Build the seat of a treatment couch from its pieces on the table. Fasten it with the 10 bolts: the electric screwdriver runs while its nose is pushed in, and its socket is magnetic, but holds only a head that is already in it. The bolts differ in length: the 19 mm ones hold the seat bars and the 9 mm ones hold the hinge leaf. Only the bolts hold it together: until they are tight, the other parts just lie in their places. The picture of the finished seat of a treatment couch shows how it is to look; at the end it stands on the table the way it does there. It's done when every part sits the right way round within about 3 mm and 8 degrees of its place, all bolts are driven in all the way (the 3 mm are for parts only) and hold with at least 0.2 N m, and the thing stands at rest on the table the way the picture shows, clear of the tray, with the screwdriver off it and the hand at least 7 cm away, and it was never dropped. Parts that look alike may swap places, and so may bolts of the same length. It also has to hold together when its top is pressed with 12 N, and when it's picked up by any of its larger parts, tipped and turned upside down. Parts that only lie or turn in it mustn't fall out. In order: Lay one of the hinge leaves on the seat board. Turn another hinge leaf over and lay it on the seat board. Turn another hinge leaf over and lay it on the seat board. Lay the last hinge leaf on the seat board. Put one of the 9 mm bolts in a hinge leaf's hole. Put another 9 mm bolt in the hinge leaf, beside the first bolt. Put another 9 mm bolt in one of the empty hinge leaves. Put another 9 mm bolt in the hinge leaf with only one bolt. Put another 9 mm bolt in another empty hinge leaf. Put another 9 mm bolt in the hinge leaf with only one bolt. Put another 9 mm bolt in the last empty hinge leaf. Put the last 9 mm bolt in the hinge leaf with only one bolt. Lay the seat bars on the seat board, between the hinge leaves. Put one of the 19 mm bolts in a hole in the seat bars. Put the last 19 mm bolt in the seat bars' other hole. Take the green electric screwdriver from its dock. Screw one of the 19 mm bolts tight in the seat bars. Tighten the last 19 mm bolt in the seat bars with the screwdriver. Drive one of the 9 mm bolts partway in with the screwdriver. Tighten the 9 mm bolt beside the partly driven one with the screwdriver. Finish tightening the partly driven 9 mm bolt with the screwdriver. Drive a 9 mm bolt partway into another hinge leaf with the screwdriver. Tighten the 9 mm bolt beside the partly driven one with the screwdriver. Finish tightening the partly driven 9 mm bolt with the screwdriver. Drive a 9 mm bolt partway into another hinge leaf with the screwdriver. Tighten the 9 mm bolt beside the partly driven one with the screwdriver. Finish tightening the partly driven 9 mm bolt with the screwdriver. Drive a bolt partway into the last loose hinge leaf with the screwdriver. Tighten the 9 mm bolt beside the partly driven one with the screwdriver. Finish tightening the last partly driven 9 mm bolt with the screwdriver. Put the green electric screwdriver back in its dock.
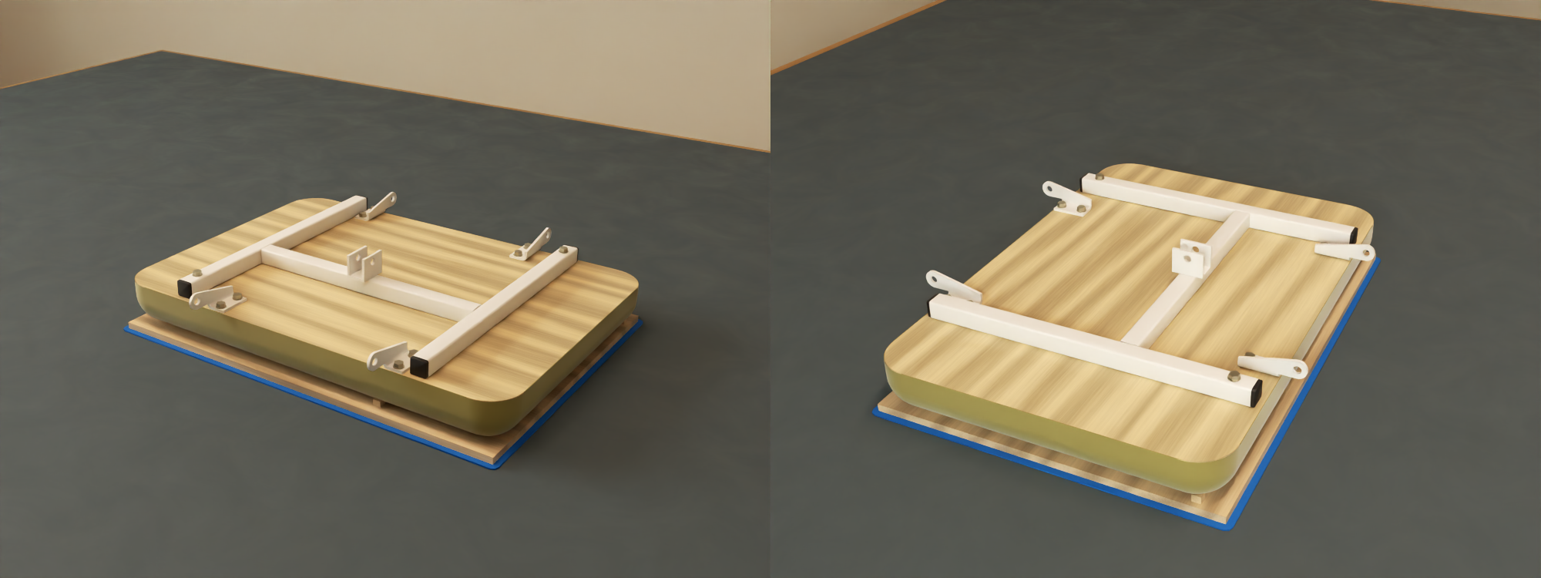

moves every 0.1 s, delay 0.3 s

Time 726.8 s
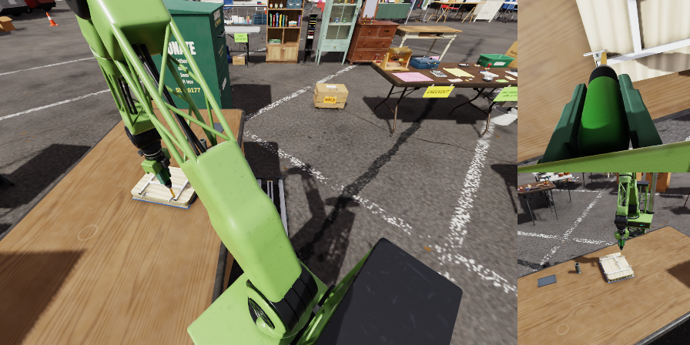C545 R399660398498600499520501598033e441497357

hold
hold
hold
hold
hold
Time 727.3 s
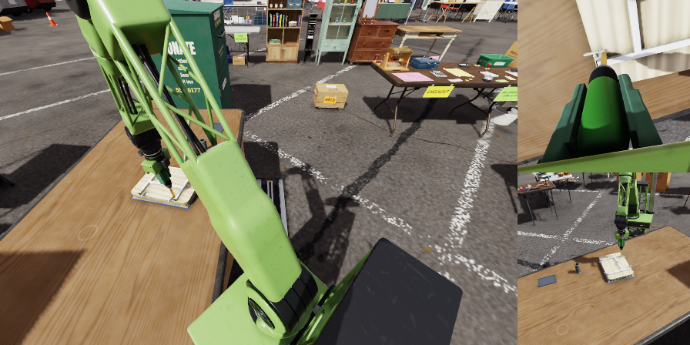C545 R399660398498600499520501598033e441497357

hold
hold
hold
hold
hold
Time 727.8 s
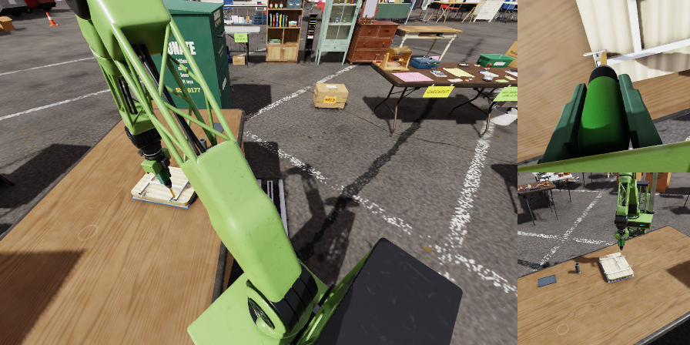C545 R399660398498600499520501598033e441497357

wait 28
R500500500
R500498500
R500496500
R500493499
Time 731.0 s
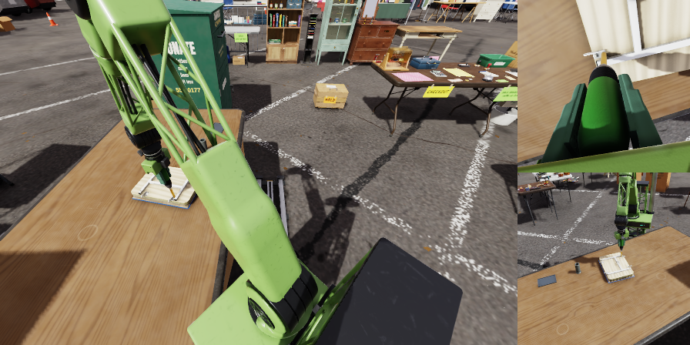C545 R399660398498600499520501598033e441497357

R498493496
R497495492
R497499491
R498501492
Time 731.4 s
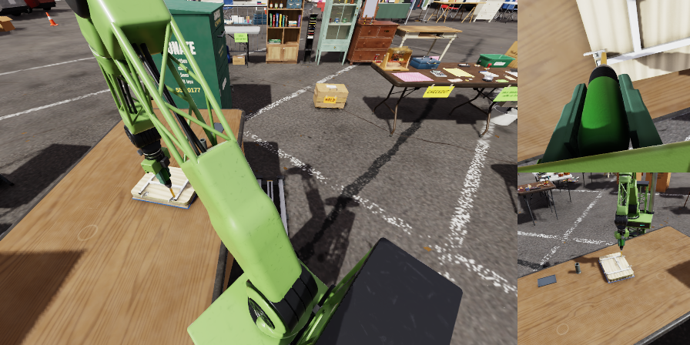C545 R399658397498600499520501598033e442496356

R499503496
R499502498
R500501500
R500502500
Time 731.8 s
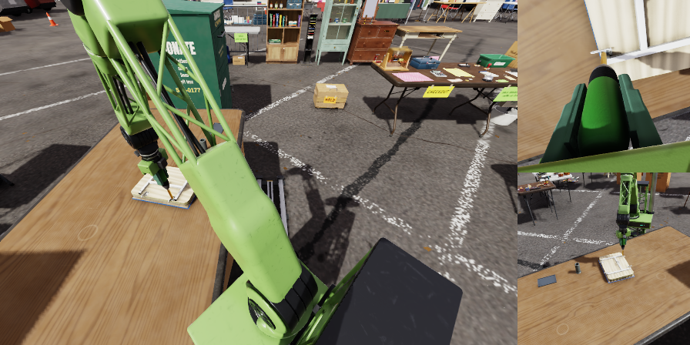C545 R398658394499600499520501598033e441495354

hold
R501502500
hold
hold
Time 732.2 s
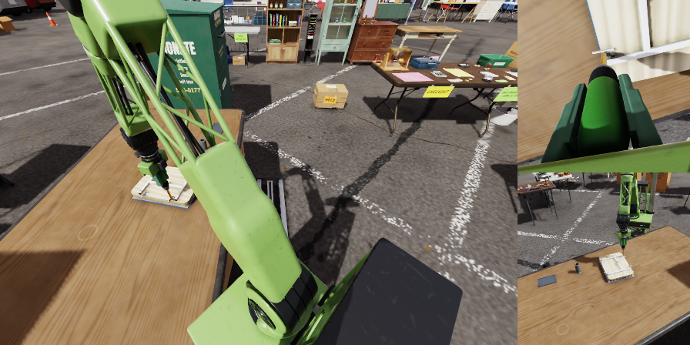C545 R397659394498600499520502598033e440496355

R502501500
hold
hold
R502502500
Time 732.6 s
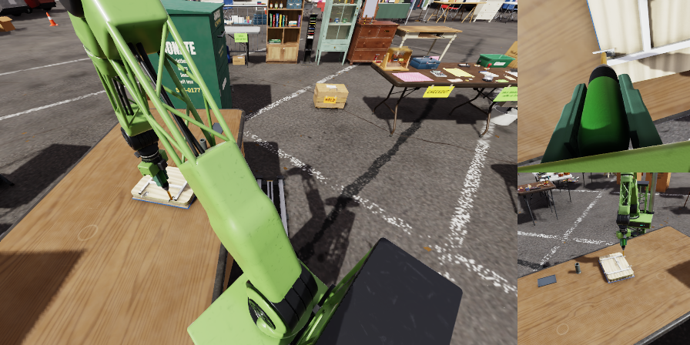C545 R397659394498600499520502598033e441496355

hold
hold
hold
hold
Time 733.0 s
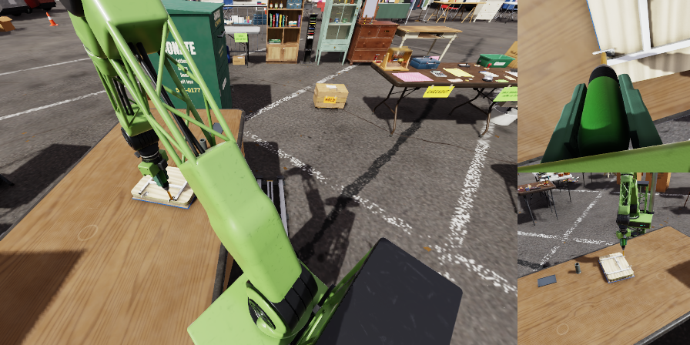C545 R398659394497600499520502598033e441495355

hold
hold
hold
hold
